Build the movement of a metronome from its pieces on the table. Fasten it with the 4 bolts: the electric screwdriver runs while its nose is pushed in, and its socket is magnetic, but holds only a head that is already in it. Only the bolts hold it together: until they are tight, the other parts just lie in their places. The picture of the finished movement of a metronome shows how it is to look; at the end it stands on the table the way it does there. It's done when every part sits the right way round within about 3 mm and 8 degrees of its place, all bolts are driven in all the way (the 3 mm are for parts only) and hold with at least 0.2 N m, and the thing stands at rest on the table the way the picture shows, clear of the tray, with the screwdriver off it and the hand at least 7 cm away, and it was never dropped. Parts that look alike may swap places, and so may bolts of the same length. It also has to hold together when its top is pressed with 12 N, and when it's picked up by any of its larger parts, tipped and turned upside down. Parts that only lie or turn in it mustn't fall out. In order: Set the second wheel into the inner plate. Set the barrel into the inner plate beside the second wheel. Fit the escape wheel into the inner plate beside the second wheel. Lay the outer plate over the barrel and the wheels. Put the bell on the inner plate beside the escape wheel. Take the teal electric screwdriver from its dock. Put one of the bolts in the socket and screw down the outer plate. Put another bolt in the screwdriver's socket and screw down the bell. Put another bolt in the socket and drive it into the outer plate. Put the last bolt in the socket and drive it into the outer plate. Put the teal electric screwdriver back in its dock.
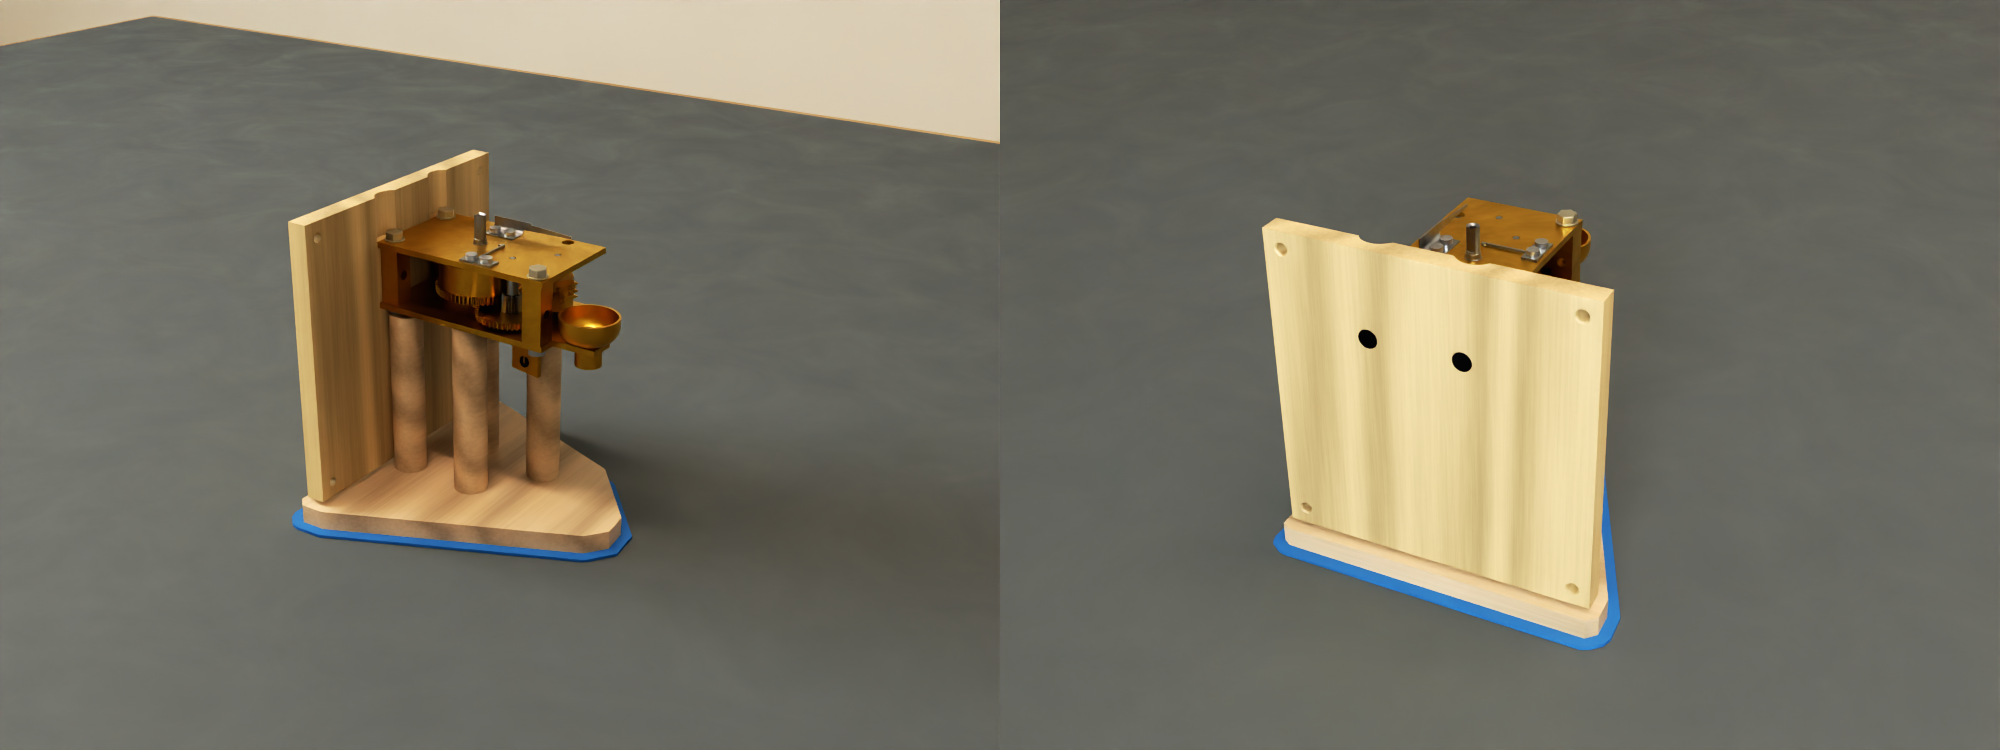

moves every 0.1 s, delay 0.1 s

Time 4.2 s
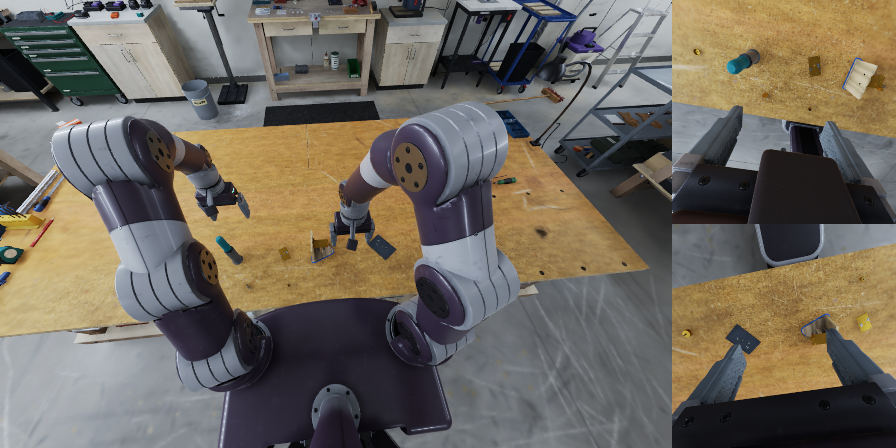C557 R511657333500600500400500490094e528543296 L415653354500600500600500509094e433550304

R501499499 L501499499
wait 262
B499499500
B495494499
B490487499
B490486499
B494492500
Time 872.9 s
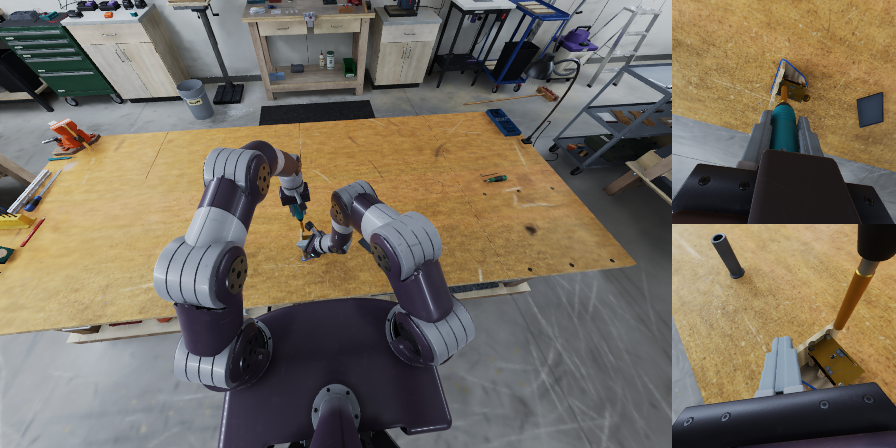C557 R463707355430564530540500592000e510602325 L466673372500600500598500522030e458572318

hold
hold
hold
hold
hold
hold
hold
hold
hold
hold
hold
hold
hold
hold
hold
hold
hold
hold
hold
hold
hold
hold
hold
hold
hold
R500499499
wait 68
L499498498
R502498499 L494498497
R504496498 L487498496500498500500
R507494496502498498500 L476498495500496500500
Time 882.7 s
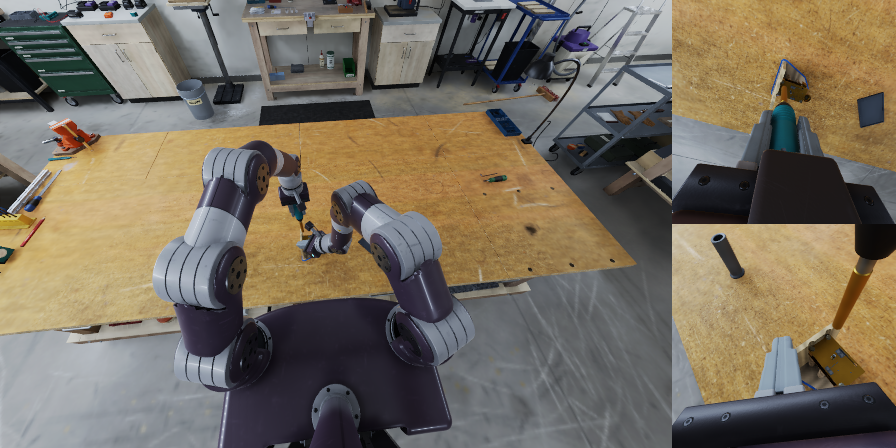C557 R463706355430564530540500592000e510602325 L465673372500600500598500522030e457572318

R510494493504495496514 L465498494500495500500
R514497491508491492512 L455498493500494500500
R517502489512486489500 L448498492499493500500
R517508488516480485500 L445498492500493500500
R517513485518476482500 L444497492500492501500
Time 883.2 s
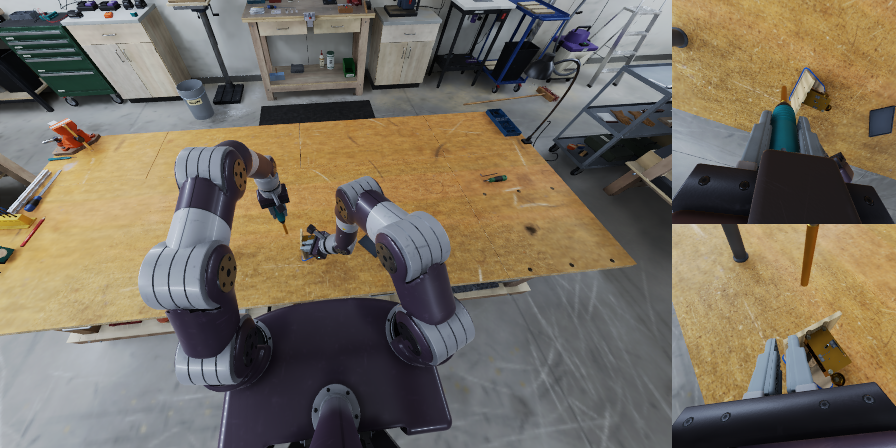C557 R469705352433568529527486595012e513598325 L445673369500600500595500531030e447570317

R518514485518474481500 L445497490500492501500
R520514485518473481500 L446496487500492501500
R521515485517471482500 L446497486500492501500
R521516485516471482500 L446497487500492501500
R521515485514471483500 L448496488500492501500
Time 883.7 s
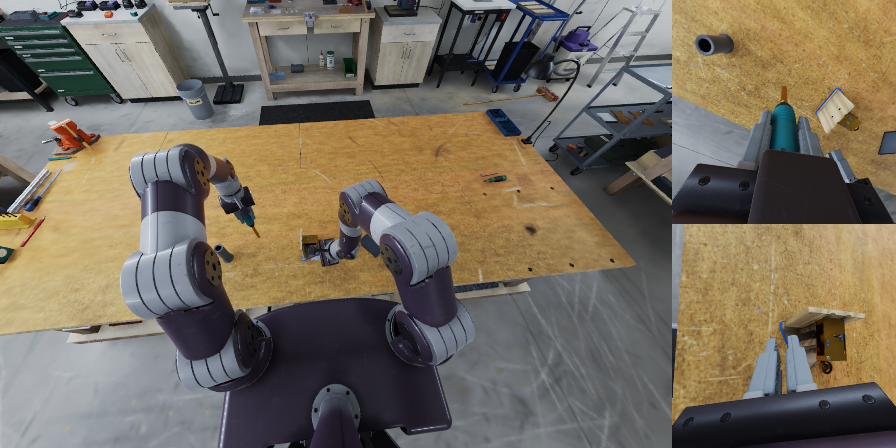C557 R478713345445580523473456586012e515598322 L417673365501600500590500544030e432569314

R521514486513471484500 L448494489500493501500
R519512487510474486500 L449494489500493501500
R515508489508478488500 L448495489500494501500
R510504492505485492500 L454499490500495501500
R507503495503491496500 L462503492500496501500
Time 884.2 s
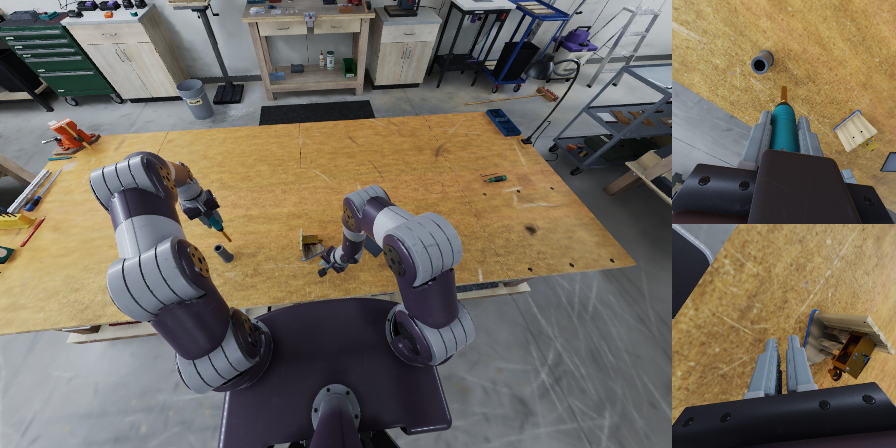C557 R488720338457589517427455551012e517600320 L389671360500600500584500555030e417572311

R505501498501496498500 L474507495501497501500
L486509496500498501500
R501499499500500500500 L494508498
L498505499
L500501500
